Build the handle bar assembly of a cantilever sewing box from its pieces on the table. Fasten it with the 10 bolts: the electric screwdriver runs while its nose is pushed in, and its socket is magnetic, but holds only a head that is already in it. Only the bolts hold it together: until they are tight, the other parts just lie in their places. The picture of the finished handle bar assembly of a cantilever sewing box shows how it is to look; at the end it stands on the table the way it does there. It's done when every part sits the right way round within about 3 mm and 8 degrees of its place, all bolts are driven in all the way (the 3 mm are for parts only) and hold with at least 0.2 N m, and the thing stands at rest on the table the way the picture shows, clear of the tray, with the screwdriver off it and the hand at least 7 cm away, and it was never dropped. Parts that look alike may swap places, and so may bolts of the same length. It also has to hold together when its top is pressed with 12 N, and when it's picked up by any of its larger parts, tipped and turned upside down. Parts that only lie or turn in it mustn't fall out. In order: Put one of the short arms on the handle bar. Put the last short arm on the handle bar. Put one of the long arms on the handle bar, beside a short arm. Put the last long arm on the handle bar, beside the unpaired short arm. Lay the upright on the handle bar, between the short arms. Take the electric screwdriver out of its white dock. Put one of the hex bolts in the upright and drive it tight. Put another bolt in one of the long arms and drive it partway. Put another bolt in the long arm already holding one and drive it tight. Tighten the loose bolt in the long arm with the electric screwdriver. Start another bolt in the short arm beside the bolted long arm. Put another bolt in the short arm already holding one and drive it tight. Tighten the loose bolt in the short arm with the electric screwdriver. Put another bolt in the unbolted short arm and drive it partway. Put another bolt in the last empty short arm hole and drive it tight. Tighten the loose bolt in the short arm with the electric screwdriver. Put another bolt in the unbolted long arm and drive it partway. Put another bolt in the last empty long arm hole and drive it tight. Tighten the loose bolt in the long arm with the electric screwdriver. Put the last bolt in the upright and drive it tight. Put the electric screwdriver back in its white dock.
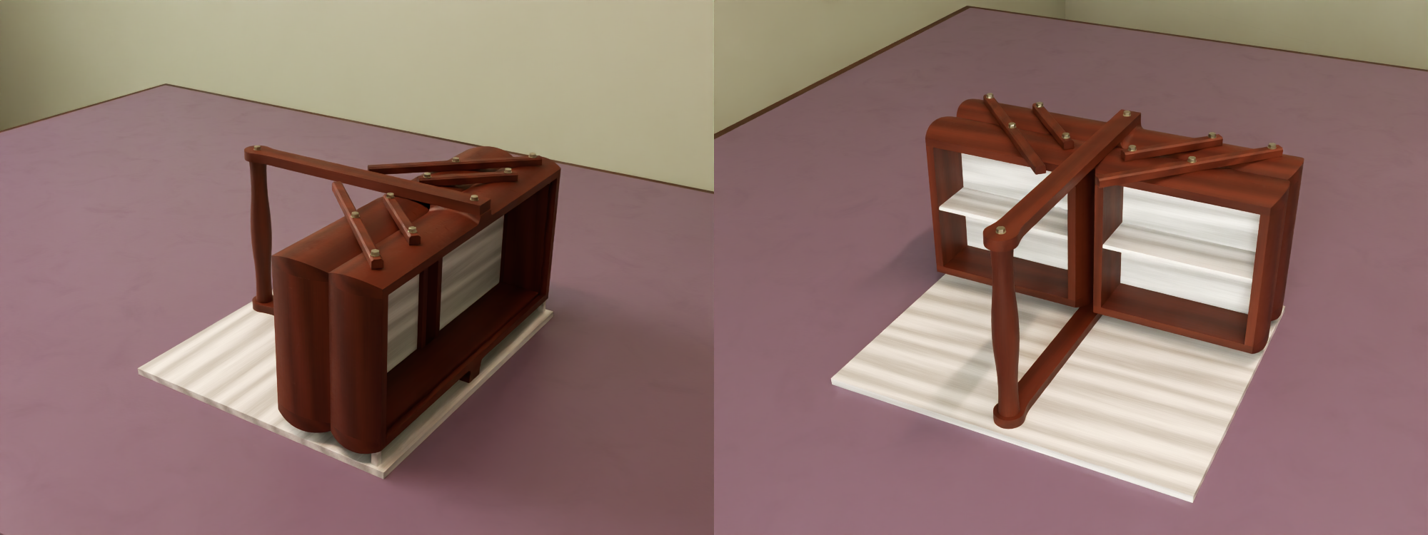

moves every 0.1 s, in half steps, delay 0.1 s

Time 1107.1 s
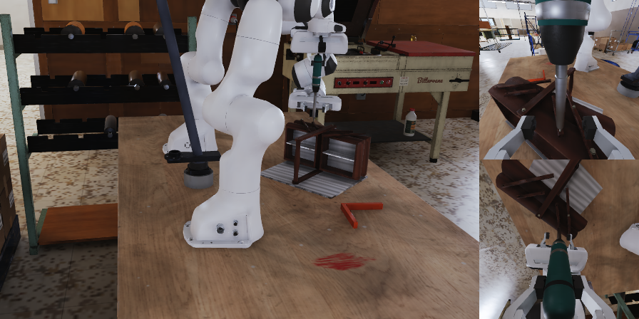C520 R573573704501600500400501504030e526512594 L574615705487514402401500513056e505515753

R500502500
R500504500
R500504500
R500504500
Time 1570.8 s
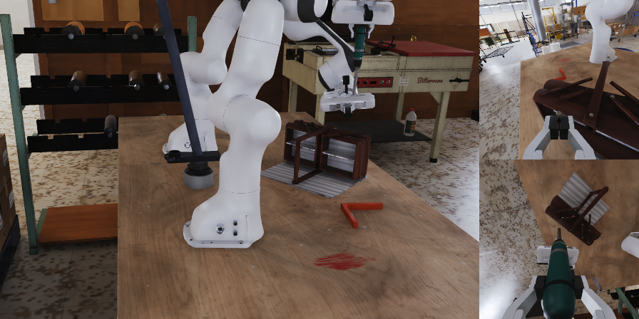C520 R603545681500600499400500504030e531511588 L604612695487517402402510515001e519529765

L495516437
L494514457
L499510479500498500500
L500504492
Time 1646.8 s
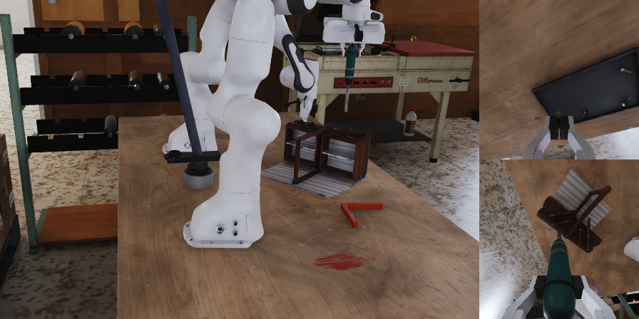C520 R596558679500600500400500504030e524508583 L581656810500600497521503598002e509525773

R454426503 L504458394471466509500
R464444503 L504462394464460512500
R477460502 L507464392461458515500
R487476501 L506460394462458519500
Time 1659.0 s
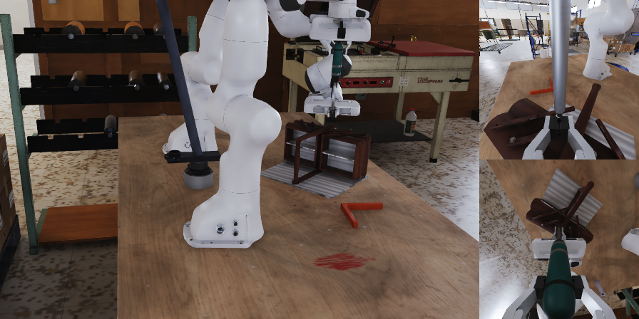C520 R586559679500600500402500517030e518505580 L586612679487514402401500513002e512519753

R500504500500538500500
R500504500500530500500
R500504500500516500500
R500504500500516500500
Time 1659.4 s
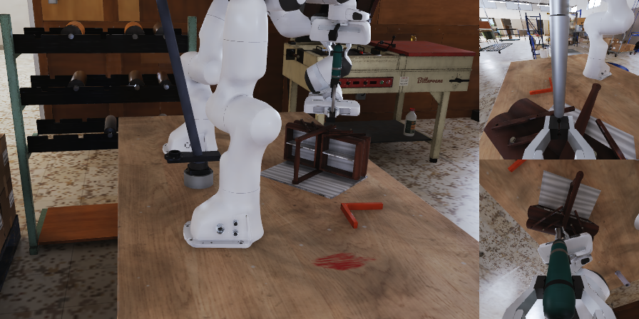C520 R586561679500600500410500543030e518505580 L586612679487514402401500513002e512519753

R500504500500542500500
R500502500500560500500
R500502500500518500500
R500502500500460500500
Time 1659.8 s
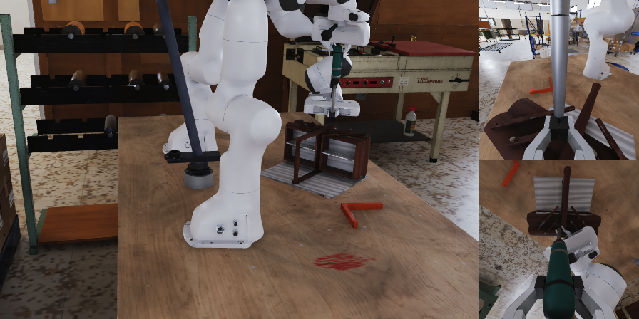C520 R586561679500600501421500562030e517505580 L586613679487514402401500513001e512519753

R500502500500428500500
R500502502500424500500
R500502502500424500500
R498500501500424500500
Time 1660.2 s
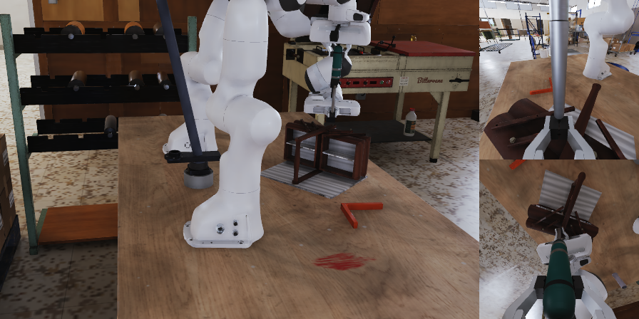C520 R586561679500600500405500531030e518505580 L586612679487514402401500513001e512519753

R498500500500424500500
R498500500500430500500
R500500498500476502500
R500500498501536502500
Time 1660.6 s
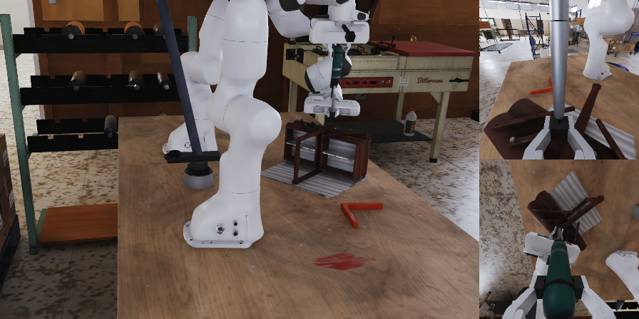C520 R586561680501600500403501475030e518505580 L586612679487514402401500513001e512519753

R500500498501572502500
R500500500500578500500
R500500500500576502500
R500500500500576502500
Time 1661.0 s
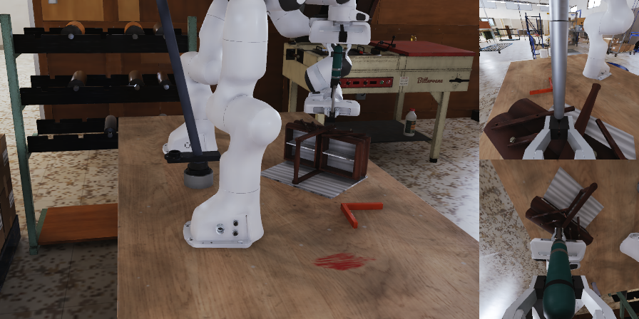C520 R586561679500600501401500515030e517505580 L586612679487514402401500513001e512519753

R500500500500576500500
R500500500500574500500
R500500500500550500500
R500502500500520500500
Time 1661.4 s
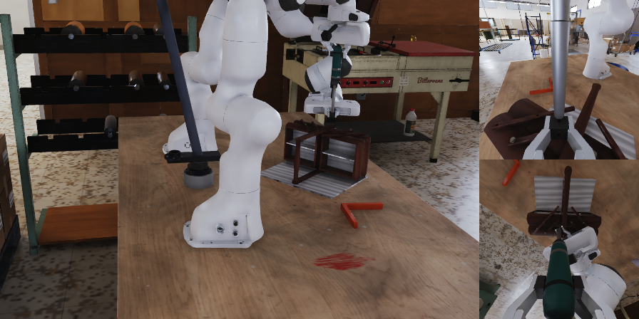C520 R586561679500600500421500561030e517505580 L586612679487514402401500513001e512519753

hold
hold
hold
hold
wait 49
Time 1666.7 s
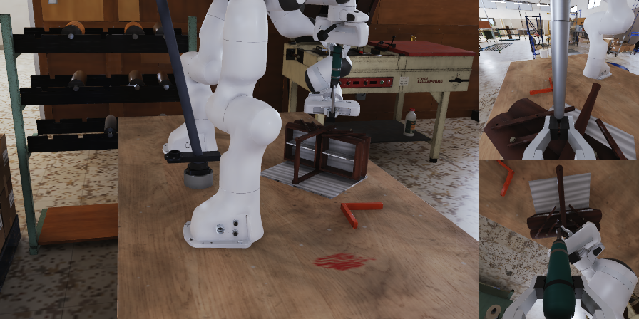C520 R586561679500600501431500572030e517505580 L586612679487514402401500513001e512519753

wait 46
R500500500500486500500 L500498500500500500540
R500500500500456500500 L500498500500500500540
R502500500500432500500 L500500500500500500540
R500500500500424498500 L500502500500500500534
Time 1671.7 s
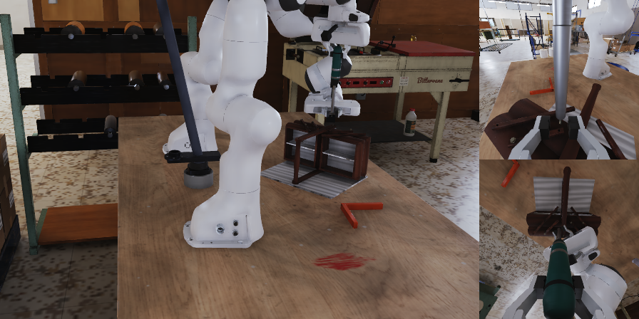C520 R586562679500600500417500556030e518505580 L586612679487514402401500513029e512519753

R500496502500426500500
R500496500500430500500
R500498500500456500500
R500500500
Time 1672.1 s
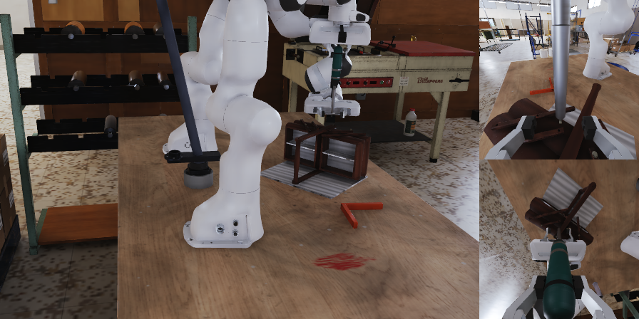C520 R586562679500600500401500511030e518505580 L586612679487514402401500513055e512519753

R501508496
R502520490
R504536483
R505546481
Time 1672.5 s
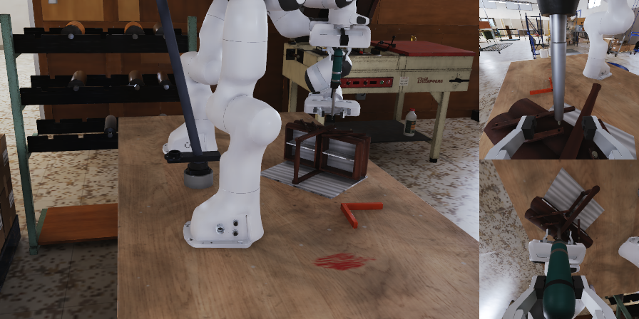C520 R586565678500600500400500504030e517505580 L586612679487514402401500513055e512519753

R504540483
R501524488
R501508494
hold
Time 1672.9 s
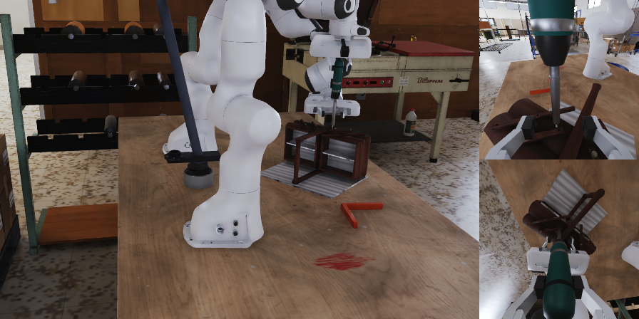C520 R587572675500600500400500504030e516505579 L586612679487514402401500513055e512519753

hold
hold
Le499496487
hold
L500498500
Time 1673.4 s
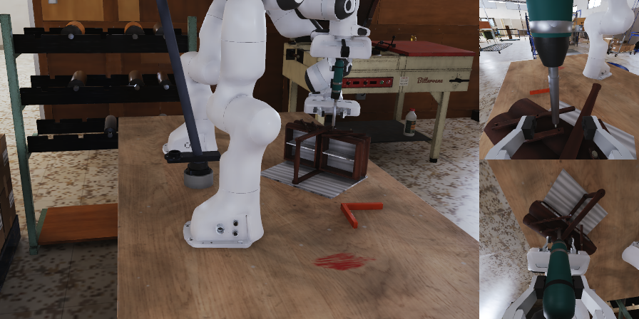C520 R587572675500600500400500504030e516505579 L586613679487514402401500513055e512519752

hold
hold
hold
hold
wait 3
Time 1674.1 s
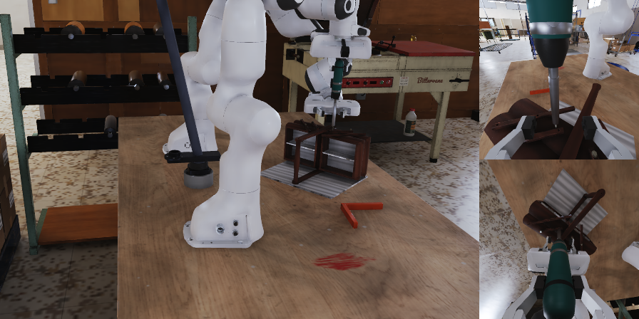C520 R587572675500600500400500504030e516505579 L586612679487514402401500513055e512519752

hold
hold
hold
hold
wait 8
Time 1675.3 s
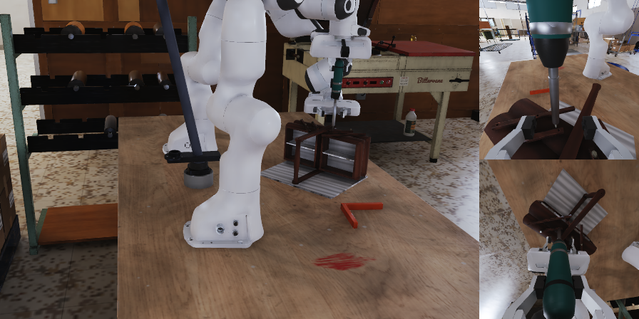C520 R587572675500600500400500504030e516505579 L586612679487514402401500513055e512519752

hold
hold
hold
hold
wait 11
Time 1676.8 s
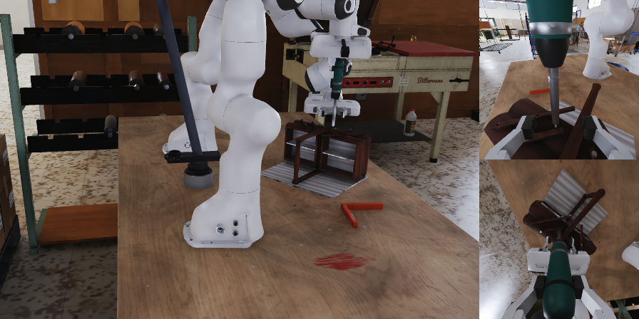C520 R587572675500600500400500504030e516505579 L586612679487514402401500513055e512519752

hold
hold
hold
hold
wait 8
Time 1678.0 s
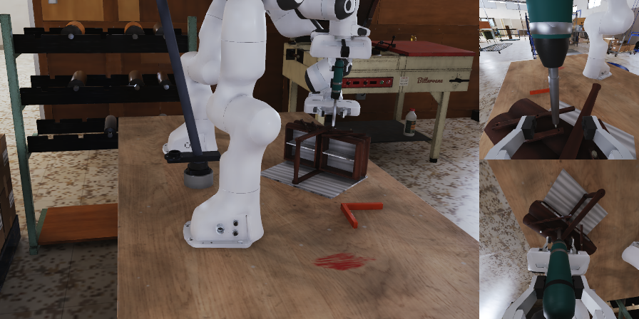C520 R587572675500600500400500504030e516505579 L586612679487514402401500513055e512519752

hold
hold
hold
hold
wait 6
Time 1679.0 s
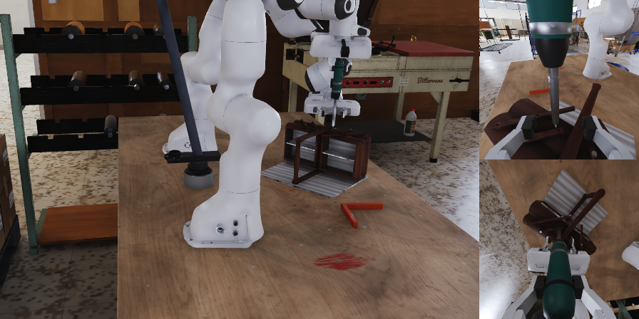C520 R587572675500600500400500504030e516505579 L586612679487514402401500513055e512519752

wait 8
R498500501
R495500503
R495500505
R495500505
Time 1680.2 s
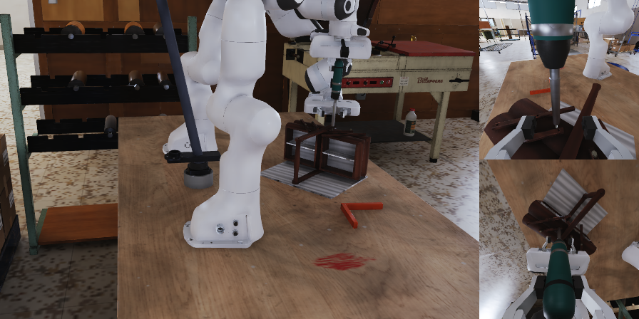C520 R586573675500600500400500504030e516505579 L586612679487514402401500513055e512519752

hold
R498502501
hold
R500502500
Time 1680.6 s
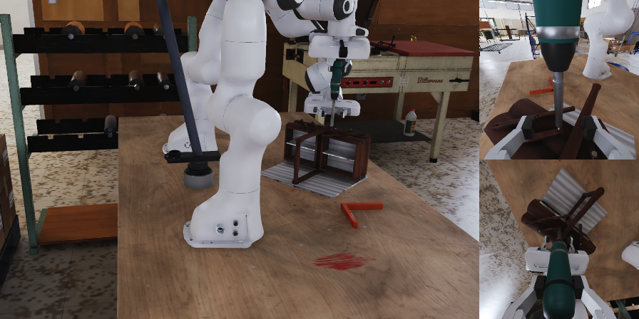C520 R586573676500600500400500504030e516505579 L586612679487514402401500513055e512519752

R500502500
R500504500
hold
R500500500
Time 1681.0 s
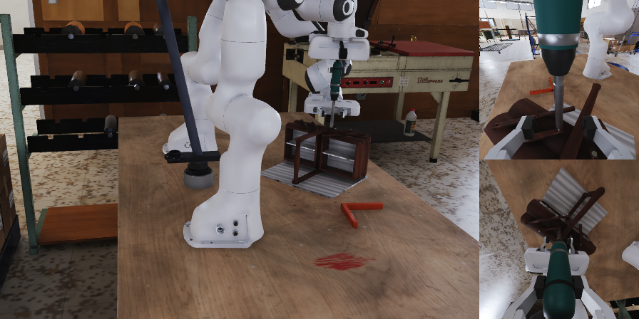C520 R586574676500600500400500504030e516505579 L586612679487514402401500513055e512519752

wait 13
R500500500
hold
R500502498
R500502500
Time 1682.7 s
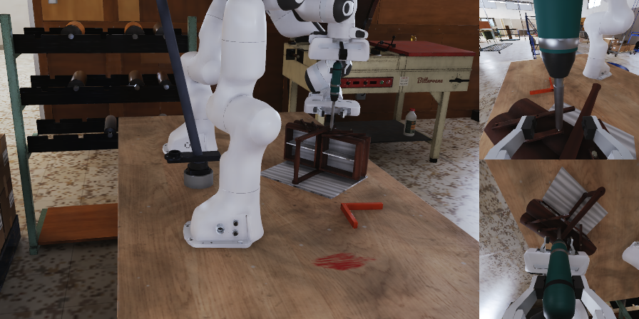C520 R586575676500600500400500504030e516505579 L586612679487514402401500513055e512519752

R500502500
R500502500
R500502500
R500502500
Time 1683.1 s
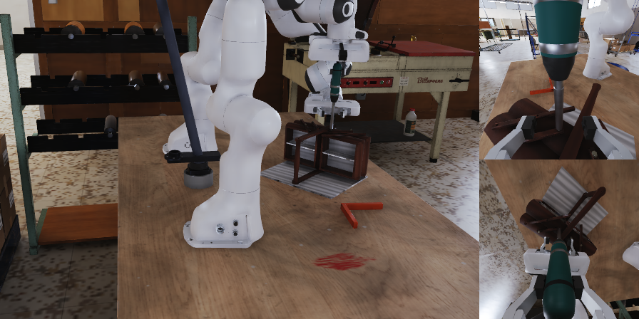C520 R586575676500600500400500504030e516505579 L586612679487514402401500513055e512519752

hold
hold
hold
hold
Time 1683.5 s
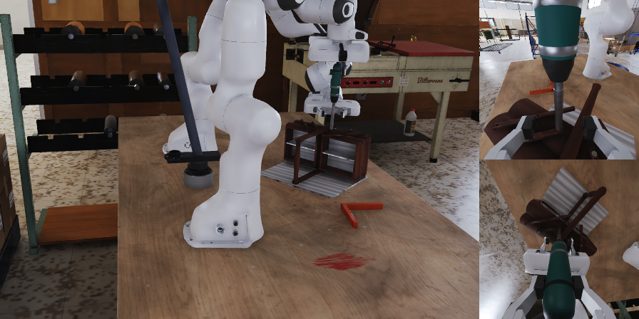C520 R586576676500600500400500504030e516505579 L586612679487514402401500513055e512519752

hold
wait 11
R500504500
R500508500
R500510500
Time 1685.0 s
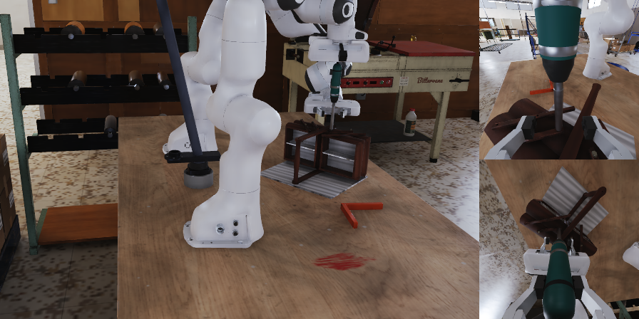C520 R586576676500600500400500504030e516505579 L586612679487514402401500513055e512519752

R500510500
R500510500
R500512500
hold
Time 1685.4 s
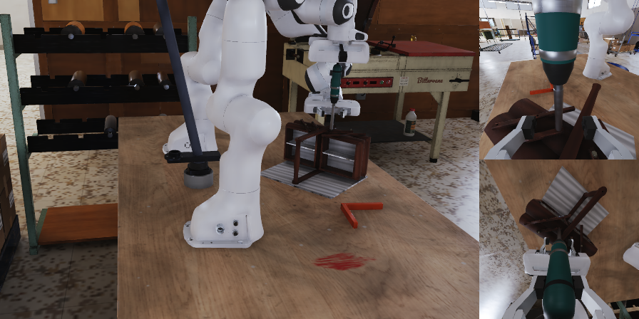C520 R586576676500600500400500504030e517505579 L586612679487514402401500513055e512519752

R498512500
hold
hold
hold
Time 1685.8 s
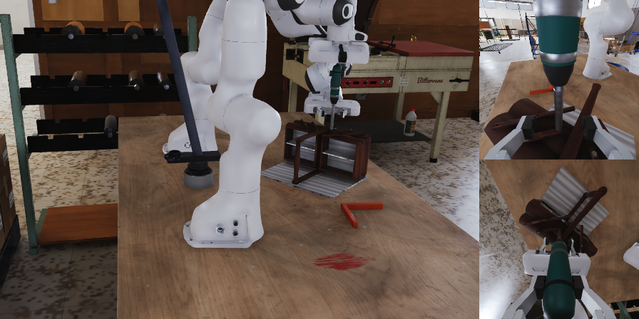C520 R586577676500600500400500504030e517505579 L586612679487514402401500513055e512519752

hold
hold
hold
hold
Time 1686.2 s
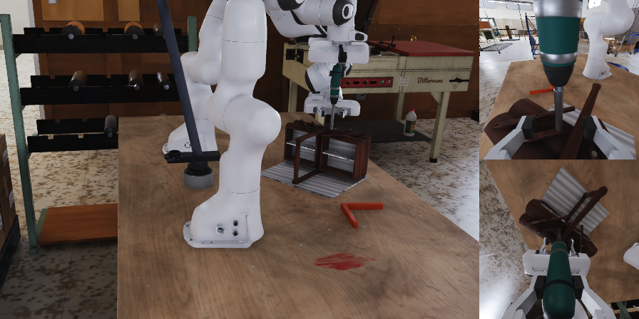C520 R585577676500600500400500504030e517505579 L586612679487514402401500513055e512519752

hold
hold
hold
hold
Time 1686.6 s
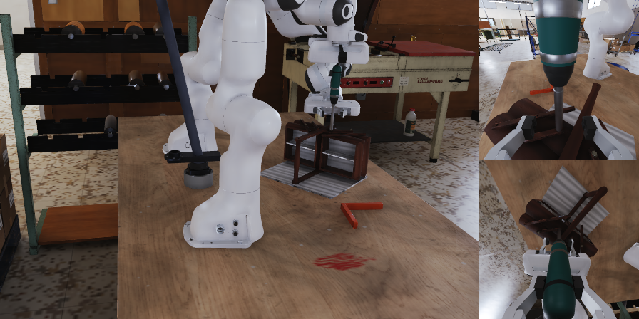C520 R585577676500600500400500504030e517505579 L586612679487514402401500513055e512519752

hold
hold
hold
hold
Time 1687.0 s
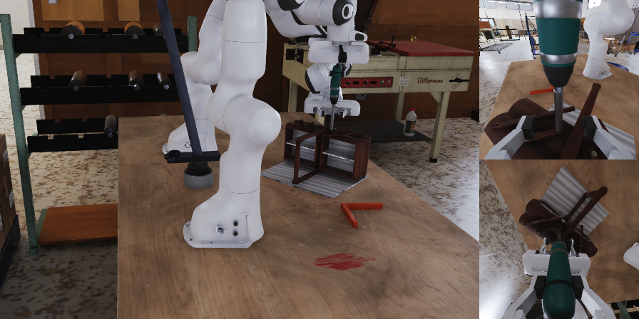C520 R585577676500600500400500504030e517505579 L586612679487514402401500513055e512519752

hold
hold
hold
hold
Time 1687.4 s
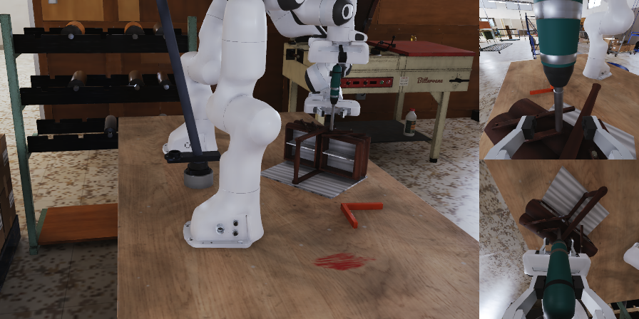C520 R585577676500600500400500504030e517505579 L586612679487514402401500513055e512519752

hold
hold
hold
hold
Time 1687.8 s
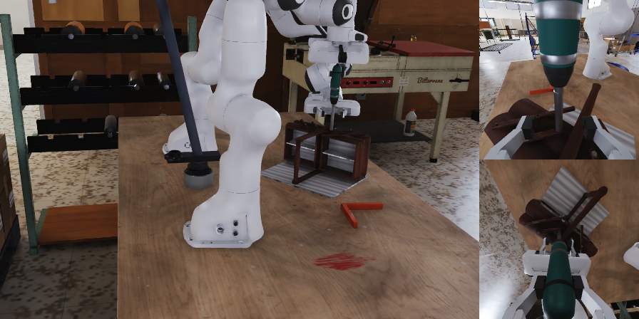C520 R585577676500600500400500504030e517505579 L586612679487514402401500513055e512519752

hold
hold
hold
hold
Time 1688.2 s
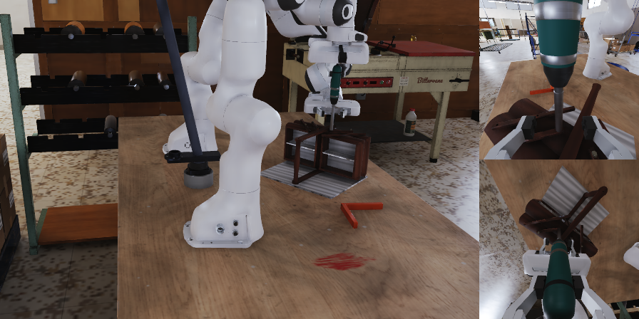C520 R585577676500600500400500504030e517505579 L586612679487514402401500513055e512519752

hold
L500500502
R500508498 L501498511
L504494524
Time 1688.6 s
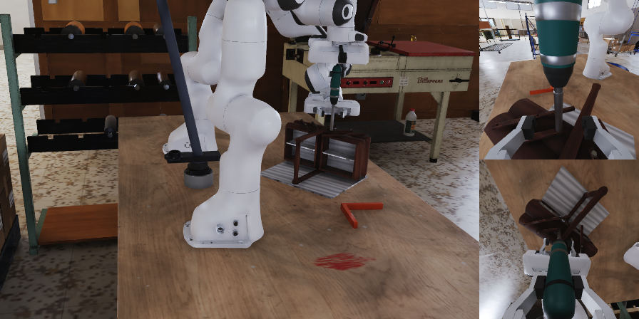C520 R585577676500600500400500504030e517505579 L586612679487514402401500513055e512519752

L506488543
L506488559500500498500
R500508500 L509498581504502493500
L507512595510504484500
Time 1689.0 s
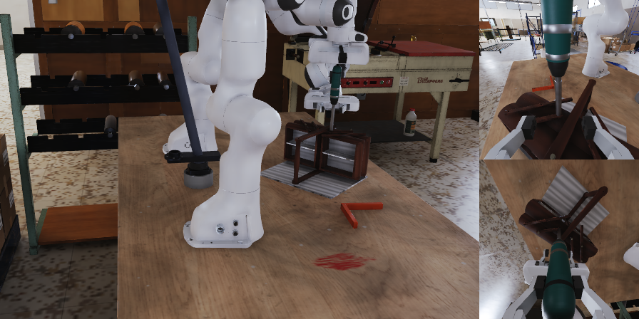C520 R586577676500600500400500504030e517505579 L587610690488514402401501513055e510518753

L505524602517506473500
L501534601524508463500
R498508500 L501540601527512457500
L501540601530516454500
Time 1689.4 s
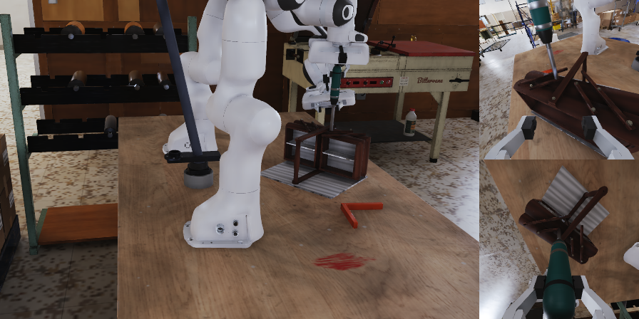C520 R586578676500600500400500504030e517505579 L588616711488530405404521519055e508517757

R500510500 L499538601530520454500
L500536599532522456460
L499536601533524459460
L499534601533526459460
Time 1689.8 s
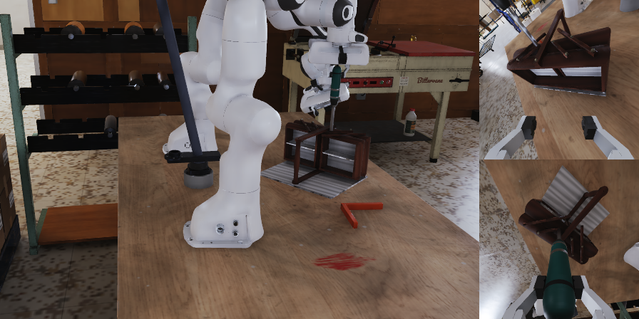C520 R586578676500600500400500504030e517505579 L588623730489550414417542536055e506516759

L499536603533530459462
L499538601533532461500
R500508500 L502538599534532465500
L504538600535534468500
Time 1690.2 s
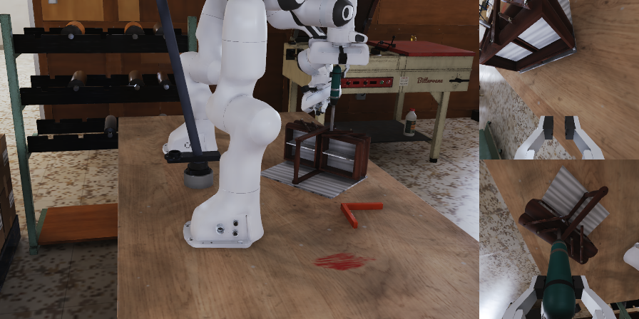C520 R586578676500600500400500503030e517505579 L587631754491573433446553565013e504516761

L504538598535538470500
R500510500 L502538598534538471500
L500538597534540473500
R500508500 L500536599535542476500
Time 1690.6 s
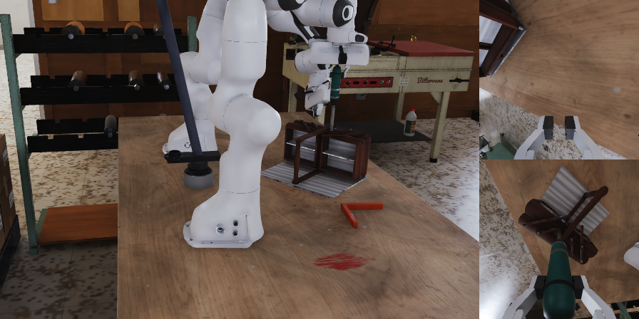C520 R586578676500600500400500504030e517505579 L588639775494589454478543587013e505518763

L502534599536542480500
L504534600535542482500
R500510500 L503536602535544484500
L503536604534542488500
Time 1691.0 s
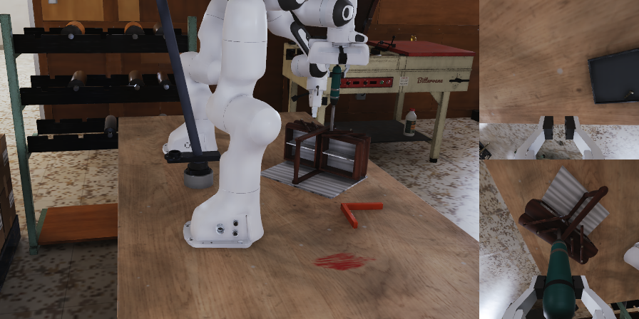C520 R586578676500600500400500504030e517505579 L588645793496597476508525597013e507520767

L501536601529536491500
L501536595522526493500
R499510498 L499540576516516496500
L501542552509508498500e515534531
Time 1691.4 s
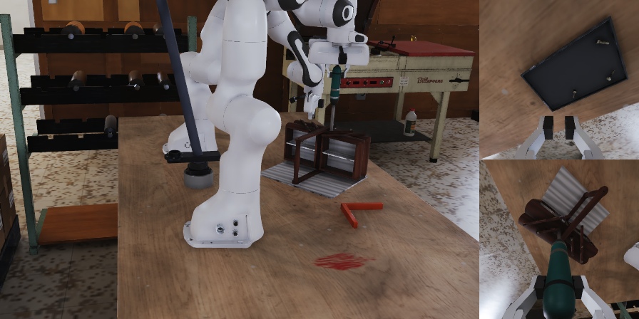C520 R586578676500600500400500504030e517505579 L588653815499600496534504594013e511526773

R500512500 L502538525
L500528506
L501514496
hold
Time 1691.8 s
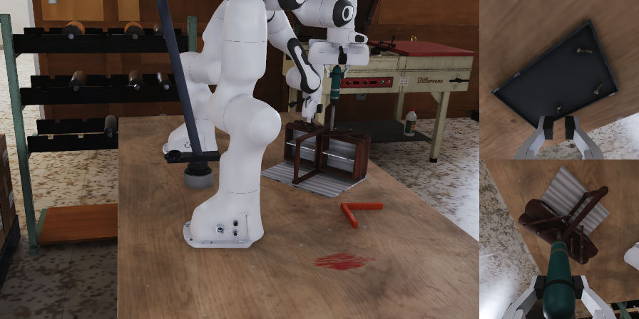C520 R586578676500600500400500504030e517505579 L588660822500600500538501593013e514532777

hold
L500500500
hold
hold
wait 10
